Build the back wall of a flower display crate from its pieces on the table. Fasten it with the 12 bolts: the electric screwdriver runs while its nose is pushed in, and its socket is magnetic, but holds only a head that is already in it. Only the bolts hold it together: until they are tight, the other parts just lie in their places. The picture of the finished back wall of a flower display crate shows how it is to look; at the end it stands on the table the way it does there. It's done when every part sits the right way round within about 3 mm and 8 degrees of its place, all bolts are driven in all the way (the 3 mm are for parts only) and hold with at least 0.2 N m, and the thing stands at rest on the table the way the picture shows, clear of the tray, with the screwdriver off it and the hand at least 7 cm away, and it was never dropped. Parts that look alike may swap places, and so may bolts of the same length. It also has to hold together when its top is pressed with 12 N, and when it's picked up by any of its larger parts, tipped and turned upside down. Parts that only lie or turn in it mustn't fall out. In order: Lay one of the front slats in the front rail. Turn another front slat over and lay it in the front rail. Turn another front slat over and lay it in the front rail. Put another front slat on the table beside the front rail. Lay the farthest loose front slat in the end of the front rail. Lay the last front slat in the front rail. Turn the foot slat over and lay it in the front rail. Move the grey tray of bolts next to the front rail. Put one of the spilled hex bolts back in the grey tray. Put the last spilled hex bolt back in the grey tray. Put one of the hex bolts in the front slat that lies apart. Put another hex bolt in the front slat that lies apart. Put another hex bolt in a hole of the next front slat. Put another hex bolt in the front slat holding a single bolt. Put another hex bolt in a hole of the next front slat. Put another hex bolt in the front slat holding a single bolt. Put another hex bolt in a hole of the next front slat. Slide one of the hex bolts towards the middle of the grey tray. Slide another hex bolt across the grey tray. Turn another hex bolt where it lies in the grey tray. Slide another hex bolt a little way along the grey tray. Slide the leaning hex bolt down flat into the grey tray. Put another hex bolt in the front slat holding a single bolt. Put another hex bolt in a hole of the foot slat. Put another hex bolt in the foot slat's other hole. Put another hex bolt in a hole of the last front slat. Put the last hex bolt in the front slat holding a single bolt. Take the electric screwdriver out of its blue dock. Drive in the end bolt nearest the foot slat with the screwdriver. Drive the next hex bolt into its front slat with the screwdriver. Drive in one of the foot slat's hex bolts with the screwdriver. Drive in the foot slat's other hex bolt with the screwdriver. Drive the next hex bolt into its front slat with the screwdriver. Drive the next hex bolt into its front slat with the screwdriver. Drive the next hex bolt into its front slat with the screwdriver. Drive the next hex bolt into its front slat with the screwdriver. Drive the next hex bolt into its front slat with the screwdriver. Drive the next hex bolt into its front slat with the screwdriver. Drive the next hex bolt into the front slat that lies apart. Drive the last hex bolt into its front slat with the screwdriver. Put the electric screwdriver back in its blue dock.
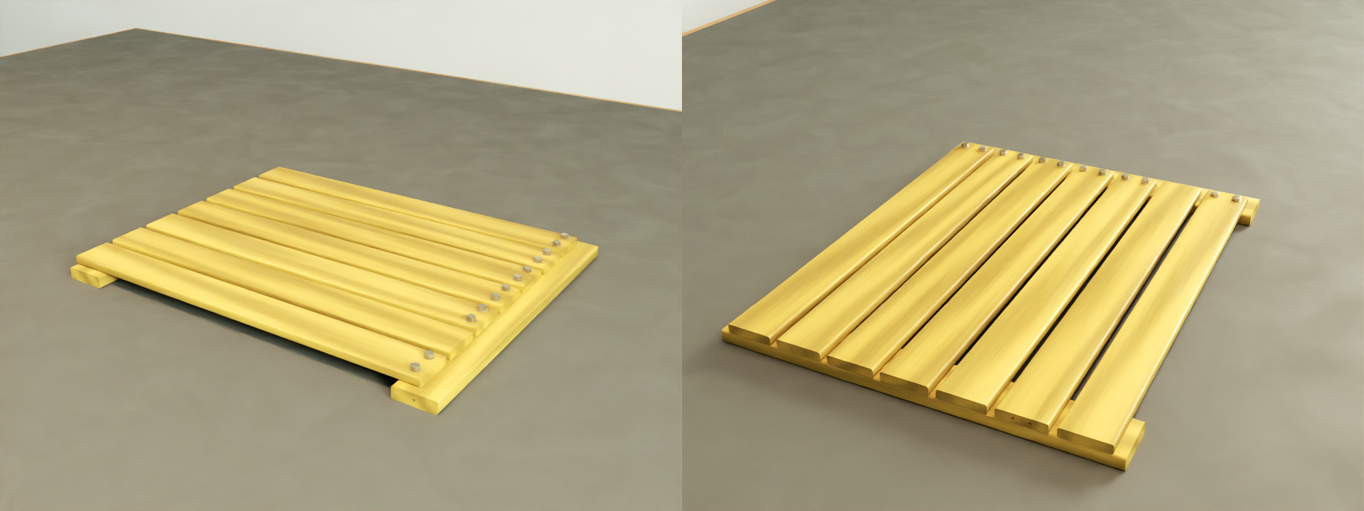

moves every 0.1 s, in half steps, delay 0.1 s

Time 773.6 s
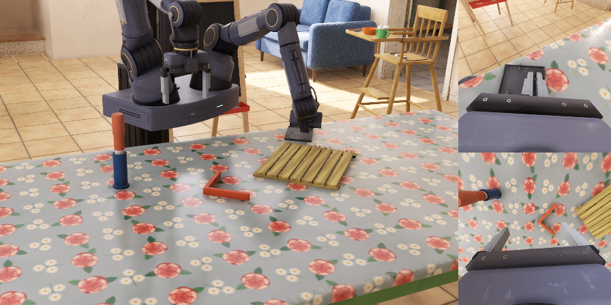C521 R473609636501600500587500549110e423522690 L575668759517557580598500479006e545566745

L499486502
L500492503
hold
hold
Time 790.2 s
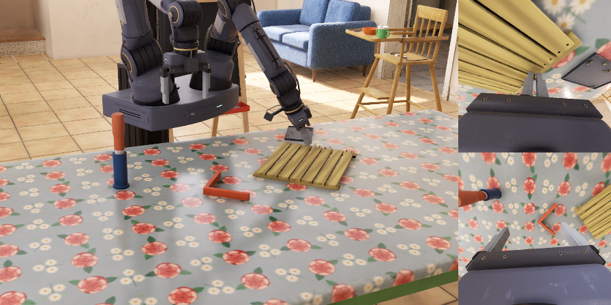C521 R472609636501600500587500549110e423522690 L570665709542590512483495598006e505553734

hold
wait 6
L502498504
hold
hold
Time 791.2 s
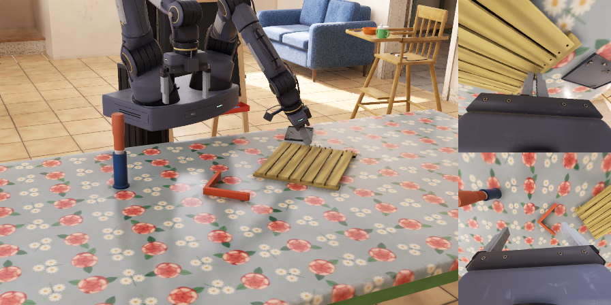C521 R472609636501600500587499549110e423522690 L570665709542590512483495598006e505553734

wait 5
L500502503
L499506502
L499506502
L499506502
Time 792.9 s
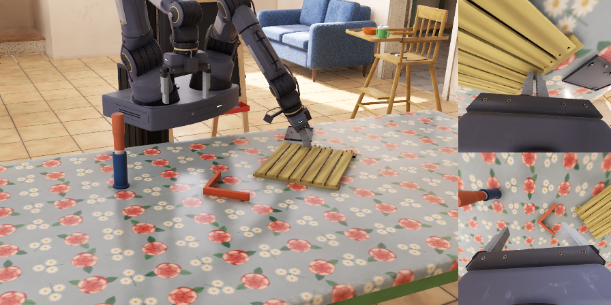C521 R473610636501600500587500549110e423522690 L570667709542590512483495598006e505554733

hold
hold
hold
hold
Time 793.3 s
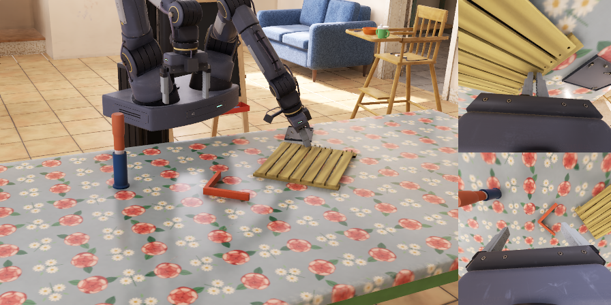C521 R472609636501600500587499549110e423522690 L570667709542590512483495598006e505554733

hold
hold
hold
hold
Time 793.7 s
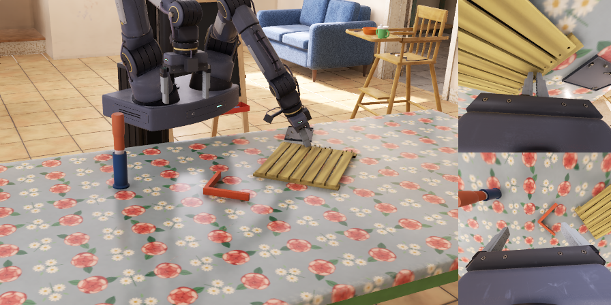C521 R472609636501600500587499549110e423522690 L570667709542590512483495598006e505554733

hold
hold
hold
hold
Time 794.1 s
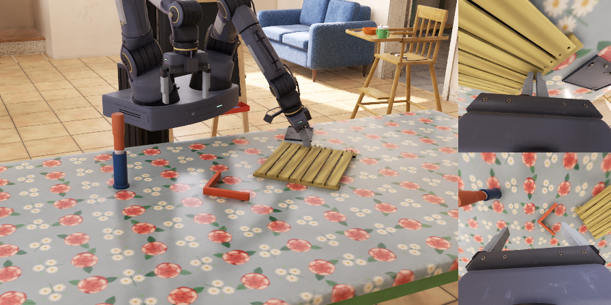C521 R472609636501600500587500549110e423522690 L570667709542590512483495598006e505554733

hold
hold
hold
hold
hold
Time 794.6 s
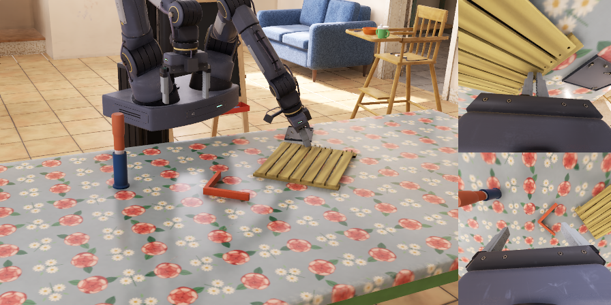C521 R472609636501600500587500549110e423522690 L570667709542590512483495598006e505554733

hold
hold
hold
hold
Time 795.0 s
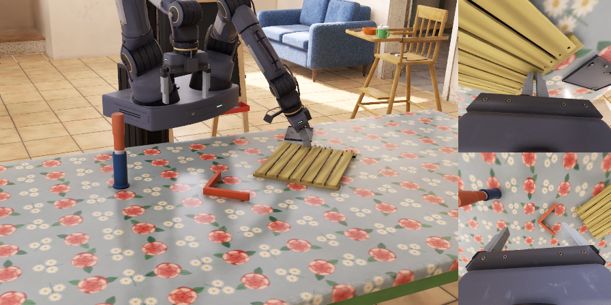C521 R472609636501600500587499549110e423522690 L570667709542590512483495598006e505554733

hold
hold
hold
hold
hold
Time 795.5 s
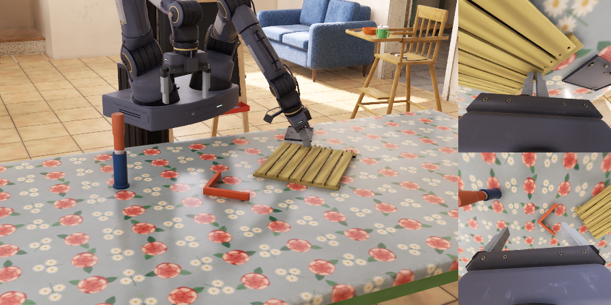C521 R472609636501600500587500549110e423522690 L570667709542590512483495598006e505554733

hold
hold
hold
hold
hold
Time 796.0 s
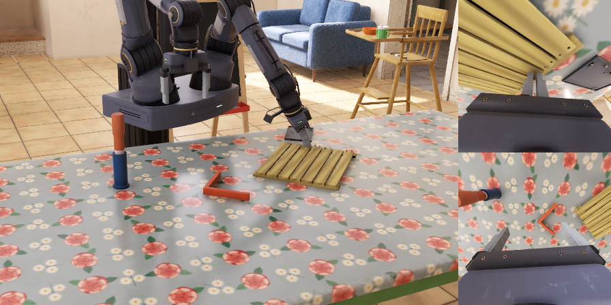C521 R472609636501600500587500549110e423522690 L570667709542590512483495598006e505554733

hold
hold
hold
hold
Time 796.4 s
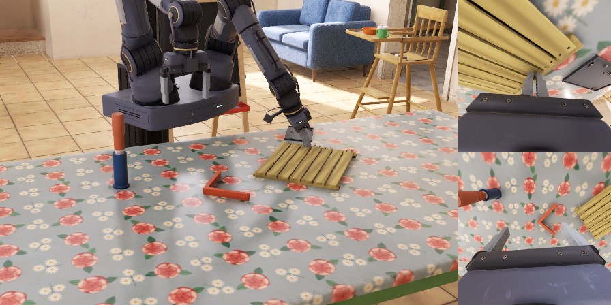C521 R472609636501600500587499549110e423522690 L570667709542590512483495598006e505554733

hold
hold
hold
hold
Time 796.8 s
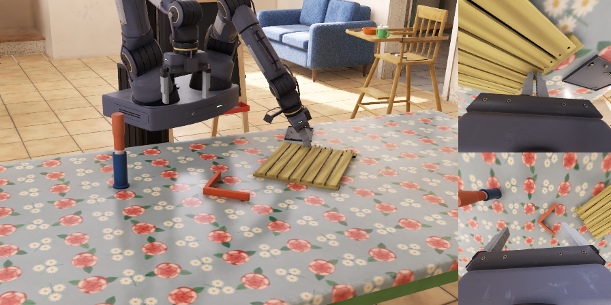C521 R472609636501600500587499549110e423522690 L570667709542590512483495598006e505554733

hold
hold
hold
hold
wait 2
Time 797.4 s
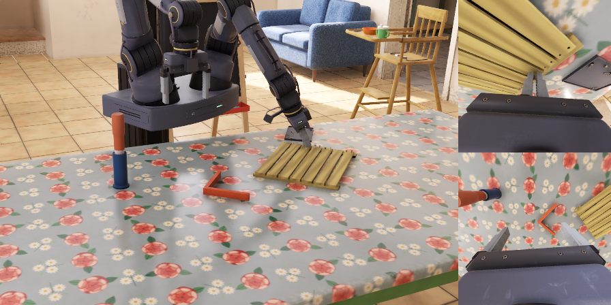C521 R472609636501600500587500549110e423522690 L570667709542590512483495598006e505554733

L500500503500500500514
L500500503500500500506
hold
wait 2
L499500502
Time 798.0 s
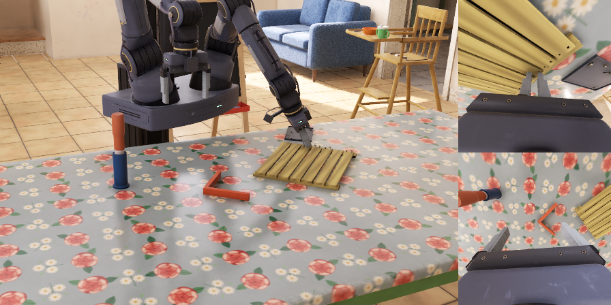C521 R472609636501600500587499549110e423522690 L570667709542590512483495598012e505554733

hold
L497496500
L497490500
L493478502
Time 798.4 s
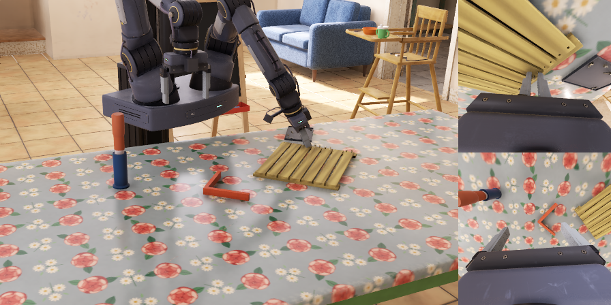C521 R473609636501600500587500549110e423522690 L570667709542590512483495598012e505554733

L489468505499496502511
L486460512496490505500
L487458525496482509500
L486464539494470515500
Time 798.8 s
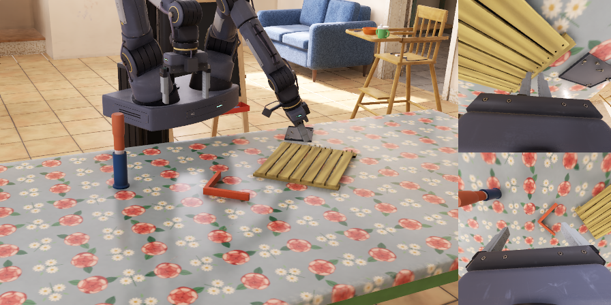C521 R472609636501600500587499549110e423522690 L568661709540591513480495598020e504549736

L484476553492458521500
L484490565488450523500
L486502574484444525500
L486512577479442525500
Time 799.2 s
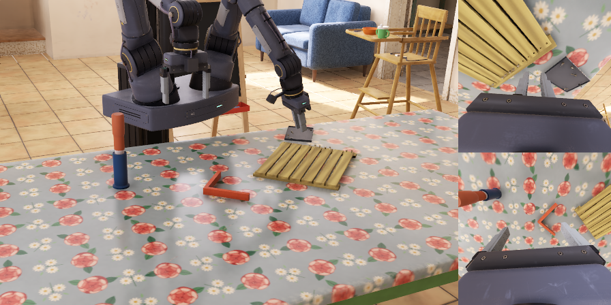C521 R473609636501600500587499549110e423522690 L565656719524596516454497589023e510541744

L485520571479444522500
L486528559481452516500
L491534546483462513500
L494534532487472508500
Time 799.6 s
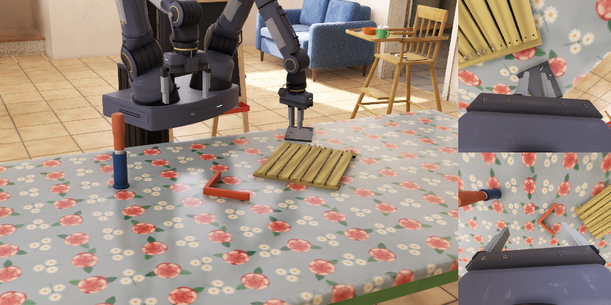C521 R473609636501600500587499549110e423522690 L562660733504600507424499565023e522536753

L495528521492484504500
L495518511496494502500
L496512505
L500506503
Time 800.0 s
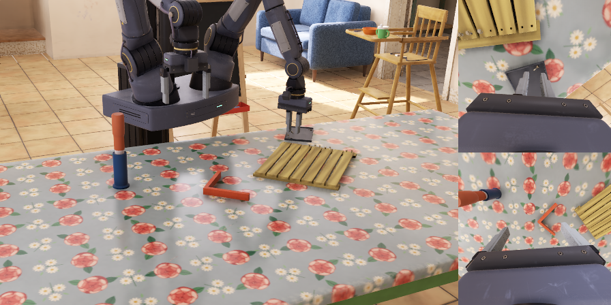C521 R473609636501600500587500549110e423522690 L560666738500600501416500554023e530537756

hold
hold
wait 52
L499500502500500500489
L499504502500502500500
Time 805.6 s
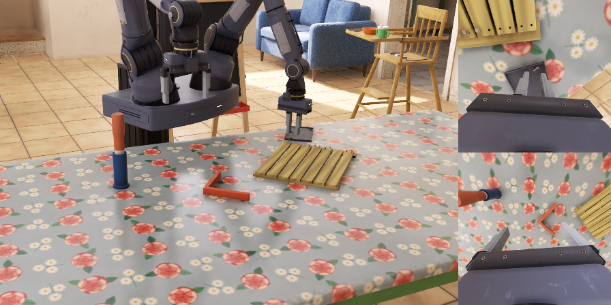C521 R473609636501600500587500549110e423522690 L561667738500600500416499554023e530538756

L499508502500504500500
L499510502500506500500
L499512502
L499510502
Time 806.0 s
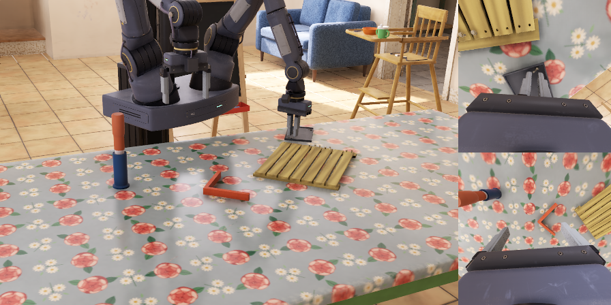C521 R473609636501600500587500549110e423522690 L560669738500600501417499556012e531539755

L499508502
L499508502
L500508503
L500506503
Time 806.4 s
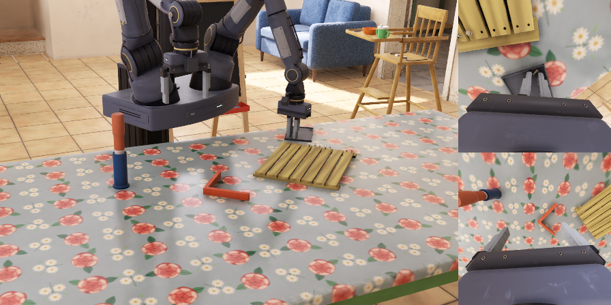C521 R473609636501600500587500549110e423522690 L560671738500600501417499556012e532540754

L499498502
L500498503
hold
L500500503
hold
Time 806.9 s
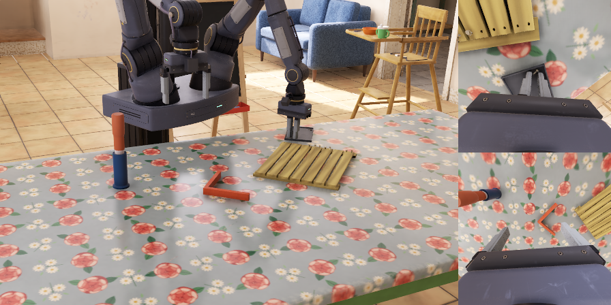C521 R473609636501600500587500549110e423522690 L560671738500600501417499556012e533541754

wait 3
L499498502500500500488
hold
hold
L500500503
hold
hold
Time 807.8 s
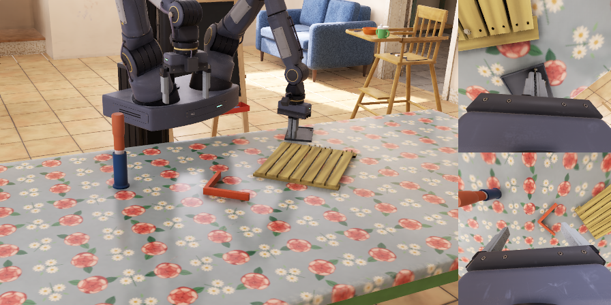C521 R473609636501600500587500549110e423522690 L560671738500600501417499556002e533541754

hold
L500496500
L500492503498498499500
L506488509498488499500
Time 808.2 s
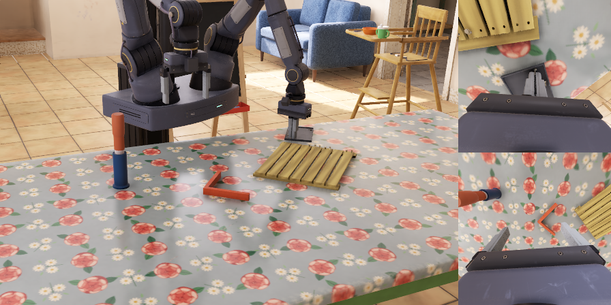C521 R473609636501600500587500549110e423522690 L560671738500600501417499556002e533541754

L511488515500476500500
L517492525500462500500
L522498528500450500500
L524502532500448500500
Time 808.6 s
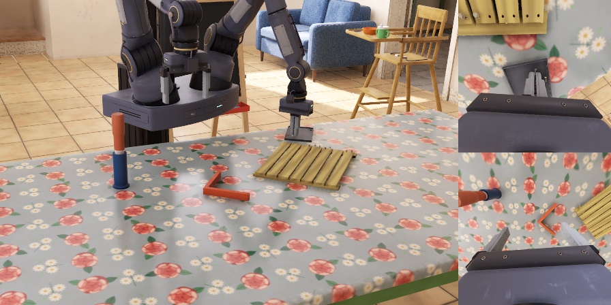C521 R473609636501600500587500549110e423522690 L563669741500600501409500542002e532539756

L522504528500454500500
L515504521500468500500
L507506510500484500500
L502506504500494500500
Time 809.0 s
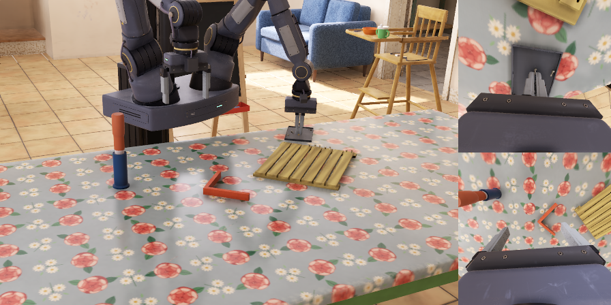C521 R473609636501600500587500549110e423522690 L567670746499600501401499511002e534540756

L502506501
hold
hold
hold
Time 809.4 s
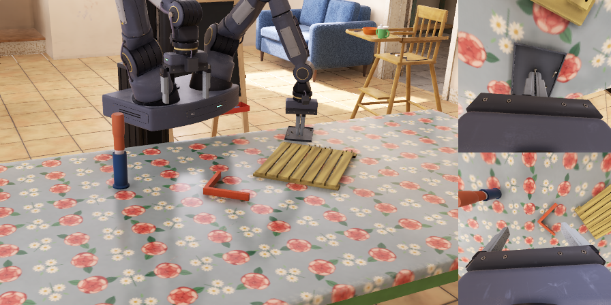C521 R473609636501600500587500549110e423522690 L567671746499600501400499508002e535541755

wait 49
L499500502498500499515
L499500502498500499508
hold
hold
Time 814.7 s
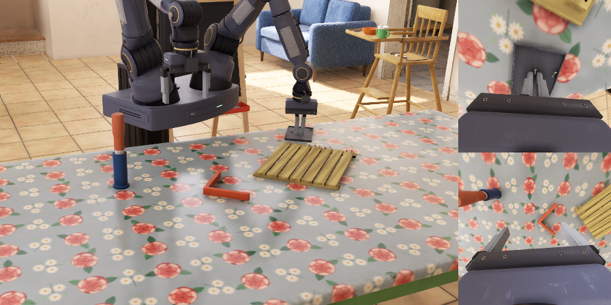C521 R473609636501600500587500549110e423522690 L567671746500600500400500508014e535541756

L500496503
L500490503
L499482502500504500500
L496478499500512500500
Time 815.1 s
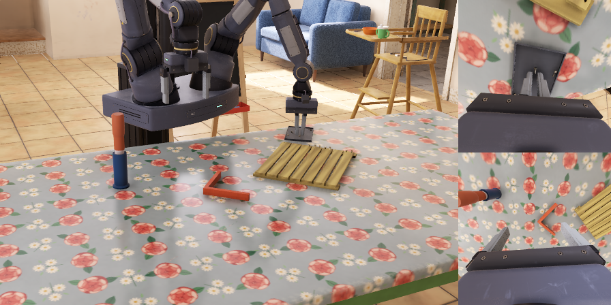C521 R473609636501600500587500549110e423522690 L568670746500600500400500508010e535541756

L494478498500526500523
L493478500500538500500
L490482500500550500500
L490490500500558500500
